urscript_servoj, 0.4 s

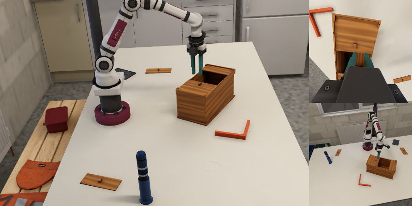R joints -5 25 93 -21 73 103, 412 33 202, 0 0 -100, -88 48 0, 24. Camera 363 -1603 975, -8 87 -49, 100 5 -8
servoj([-0.0828, 0.4317, 1.6288, -0.3596, 1.2756, 1.8001])
rq_move(179)

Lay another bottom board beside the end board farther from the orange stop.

servoj([-0.3035, 0.3529, 1.7341, -0.3450, 1.2443, 1.9341])
